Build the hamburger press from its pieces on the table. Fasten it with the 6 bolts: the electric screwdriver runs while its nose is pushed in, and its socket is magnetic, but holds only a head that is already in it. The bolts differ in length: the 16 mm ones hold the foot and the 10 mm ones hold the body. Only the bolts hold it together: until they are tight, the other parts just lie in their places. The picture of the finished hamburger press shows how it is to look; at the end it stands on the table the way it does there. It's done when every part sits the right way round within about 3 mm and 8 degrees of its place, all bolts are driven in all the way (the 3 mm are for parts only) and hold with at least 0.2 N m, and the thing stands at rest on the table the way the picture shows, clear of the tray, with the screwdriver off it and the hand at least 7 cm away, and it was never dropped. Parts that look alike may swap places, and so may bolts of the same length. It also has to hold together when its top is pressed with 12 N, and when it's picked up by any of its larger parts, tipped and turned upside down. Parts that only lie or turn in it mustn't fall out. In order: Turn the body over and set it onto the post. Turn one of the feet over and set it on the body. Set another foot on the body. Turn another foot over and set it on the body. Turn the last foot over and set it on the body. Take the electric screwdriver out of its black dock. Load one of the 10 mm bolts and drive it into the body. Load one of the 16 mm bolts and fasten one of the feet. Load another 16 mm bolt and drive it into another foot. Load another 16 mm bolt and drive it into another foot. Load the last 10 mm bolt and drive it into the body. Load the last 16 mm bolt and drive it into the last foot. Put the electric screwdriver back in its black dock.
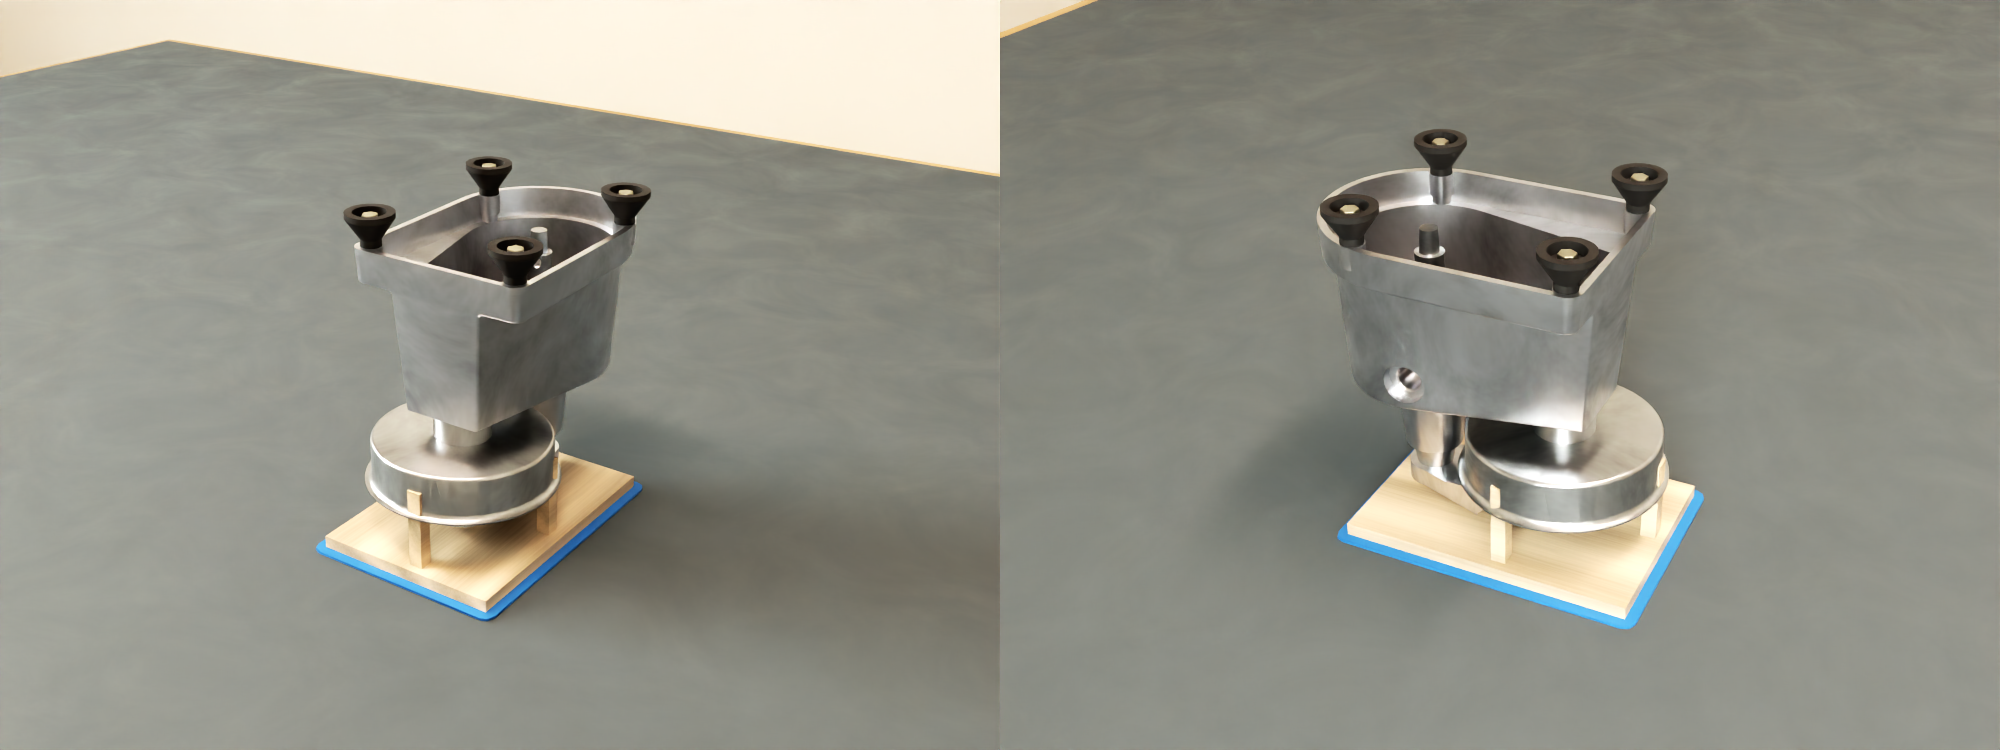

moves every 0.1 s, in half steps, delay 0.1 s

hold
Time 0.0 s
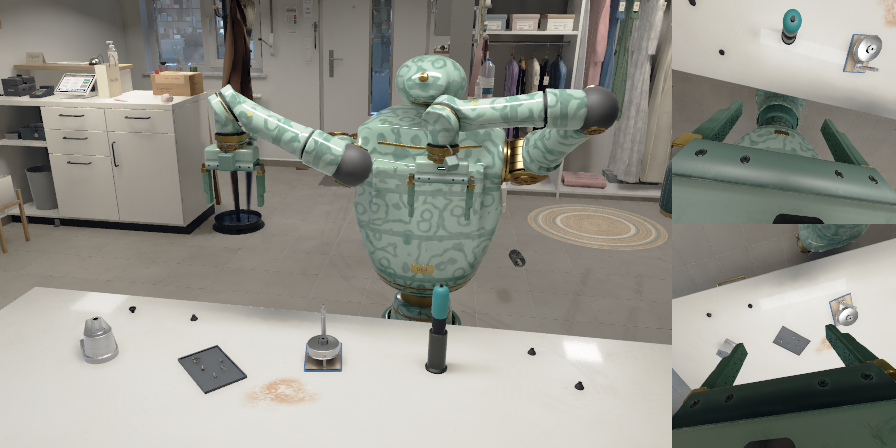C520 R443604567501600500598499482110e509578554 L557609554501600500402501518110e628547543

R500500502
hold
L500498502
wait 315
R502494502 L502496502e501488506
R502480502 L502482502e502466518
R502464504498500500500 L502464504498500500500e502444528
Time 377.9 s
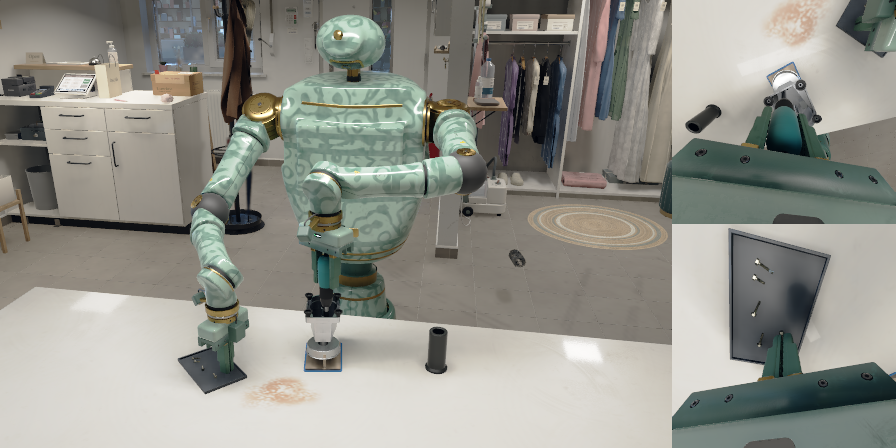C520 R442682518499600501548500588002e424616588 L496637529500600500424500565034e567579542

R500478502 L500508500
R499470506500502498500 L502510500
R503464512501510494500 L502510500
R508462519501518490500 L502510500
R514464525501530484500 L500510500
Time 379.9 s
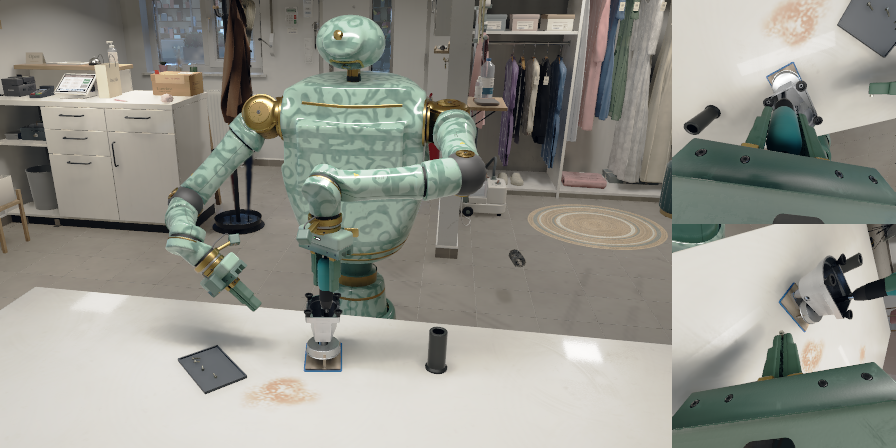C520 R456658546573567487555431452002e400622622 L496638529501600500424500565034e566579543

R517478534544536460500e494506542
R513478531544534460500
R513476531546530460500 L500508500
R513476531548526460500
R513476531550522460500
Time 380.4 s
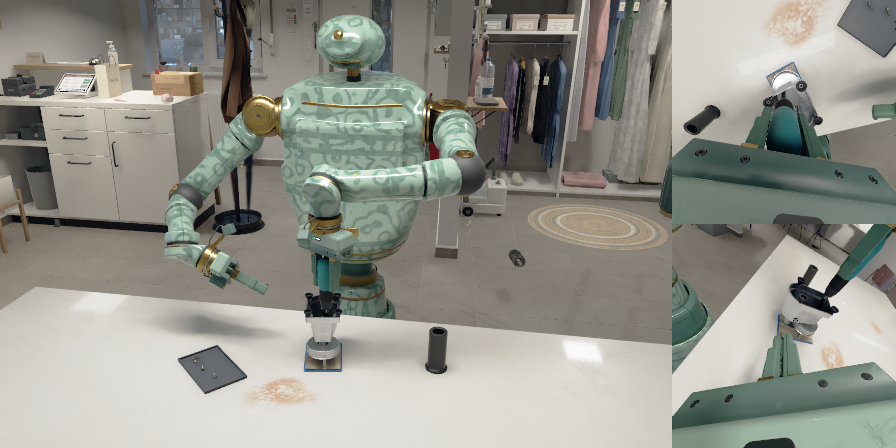C520 R461652555589542483509447416002e398622633 L495638529501600500424500565034e566579543

R513474531550520458500
R516478529547516462500 L502506500
R520482526541512465500
R527488518532510473500 L502508500
R531492509524506482500
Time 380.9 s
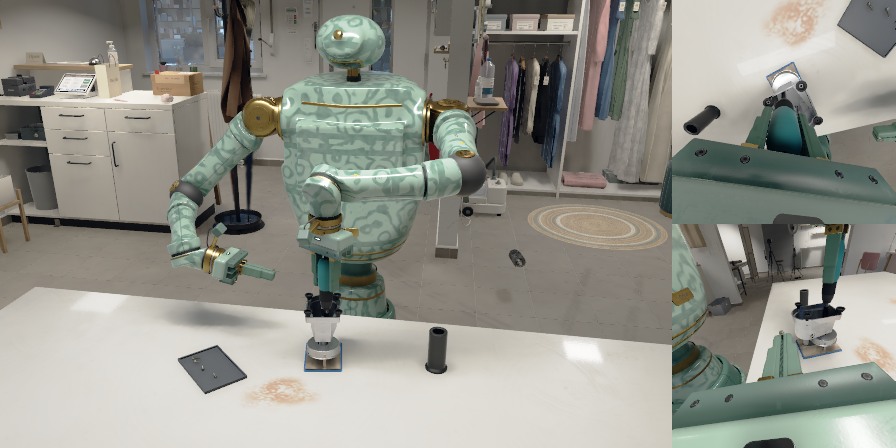C520 R465646563597517481483489402002e396622641 L496638529501600500424500565034e567580543

R532498503513502489500
R530500497
R522502496
R516502497502500500500
hold
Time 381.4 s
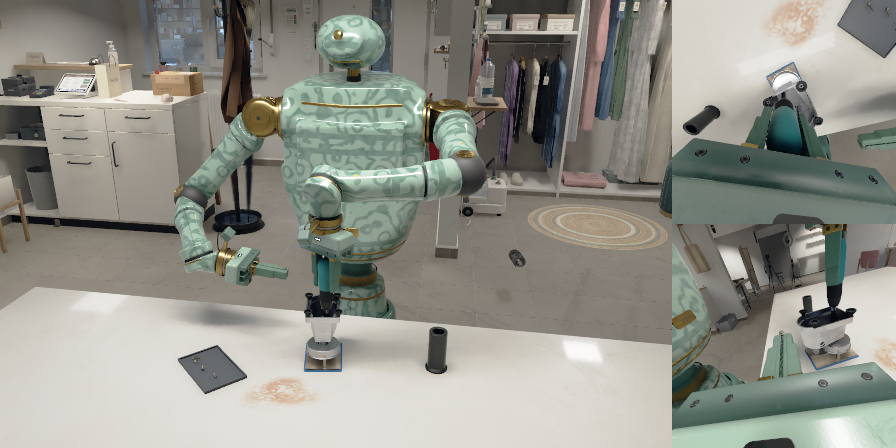C520 R473646563597512481481498402002e399625641 L496639529500600500424500564034e567580543

hold
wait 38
L502504500
L502498500
L502486500
L502468500
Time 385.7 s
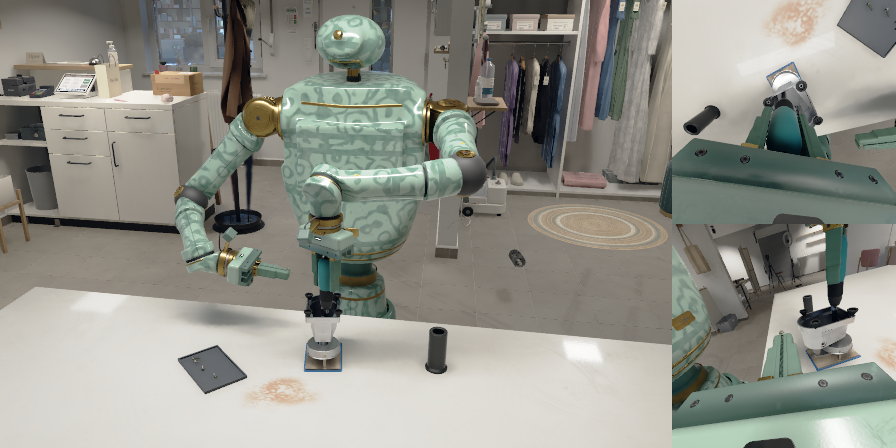C520 R473646563597512481481499402002e400625641 L496638529500600500424500565034e567579542

L502446502
L499430506
L493424507
L487426515
L480432526
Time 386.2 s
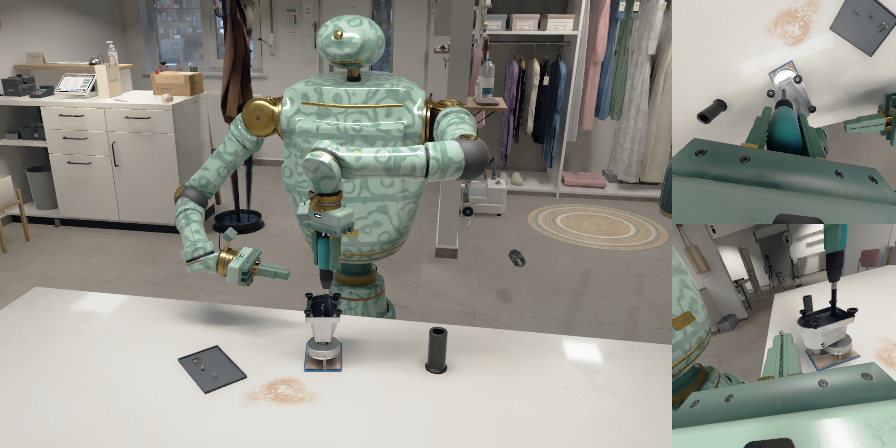C520 R473646563597512481481499402002e400625641 L495624530500600500424500564034e567570542

L472440542
L465452553
L458466565
L454480572
L449490576e449490512
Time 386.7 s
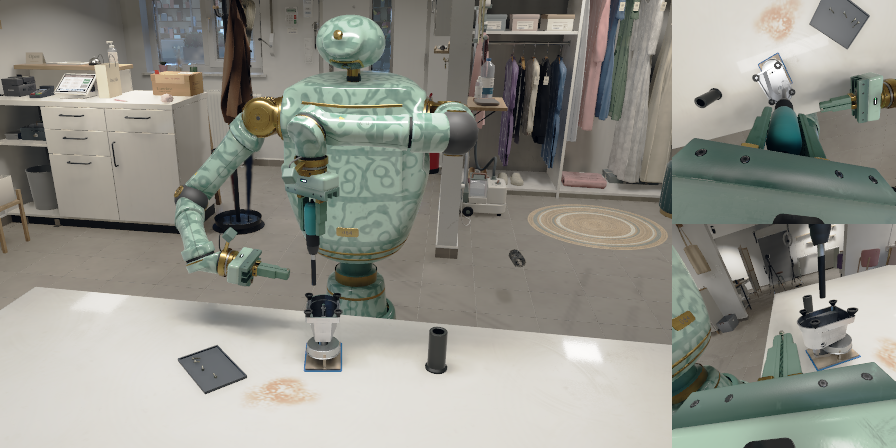C520 R473646563597512481481499402002e400625641 L487611541501600500424501565034e560558543

L452494570
L461496563
L470498550
L481498535
L488498519
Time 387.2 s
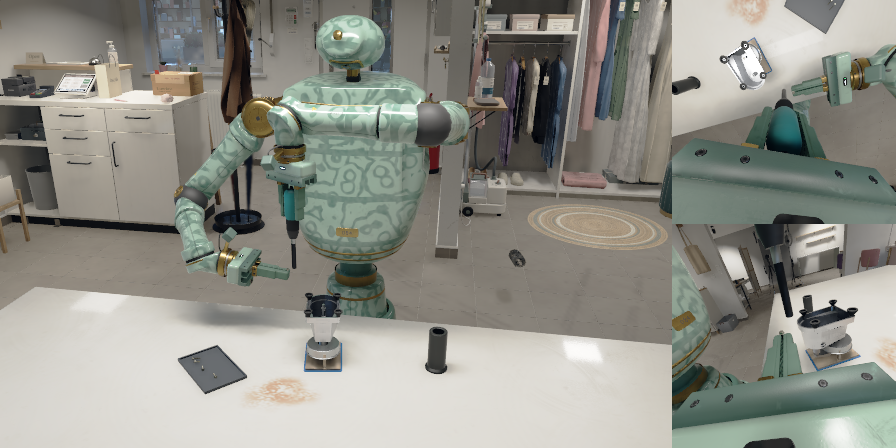C520 R473646563597512481481499402002e399625640 L476609559501600500424501565034e547555547

L495498508
hold
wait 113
L500498502
L498498504
L494500505
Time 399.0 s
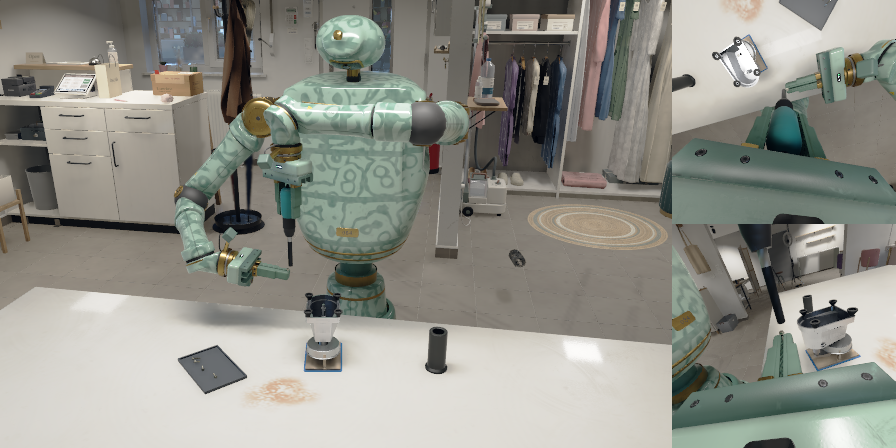C520 R473646563597512481481499402002e399625640 L474609561501600500424500565034e545555547

L494504505
L496506504
L496504502
L498504502
L500504502
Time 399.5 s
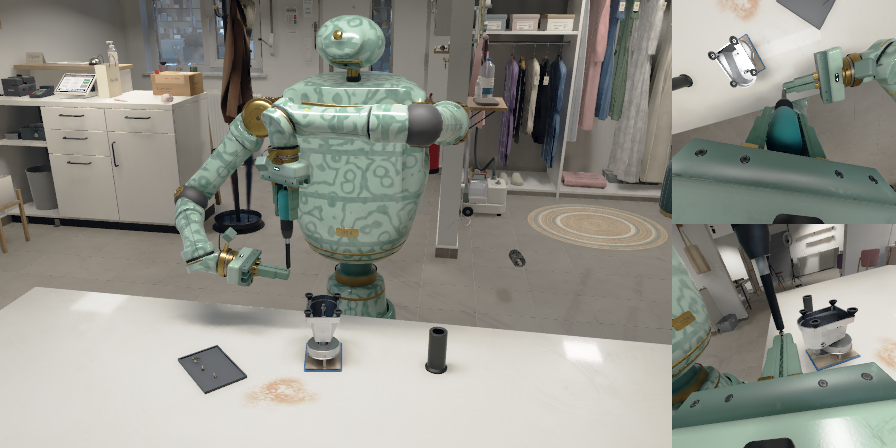C520 R473646563597512481481499402002e399625640 L473611562501600500424500565034e544555548

L502504502
L502504500
L500506500
L500506498
L502506500
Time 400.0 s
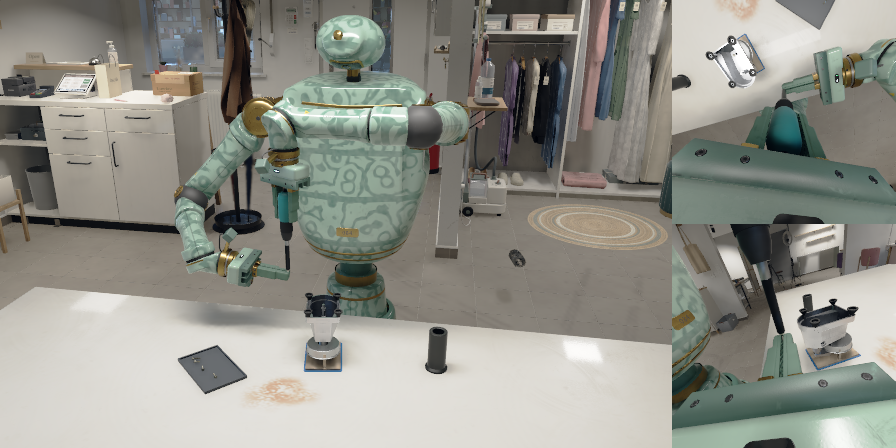C520 R473647563597513481481499402002e399625640 L473612562500600501424500565034e544556548

L504504500
hold
L504504502
L502504502
L500504502
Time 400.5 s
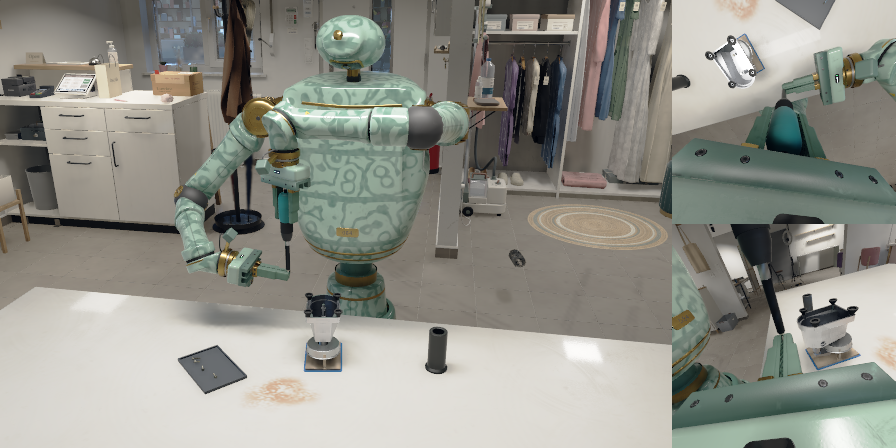C520 R473647563597513481481499402002e399625640 L473613562500600500424500565034e544557547

L500504500
L500504498
hold
L502506498
hold
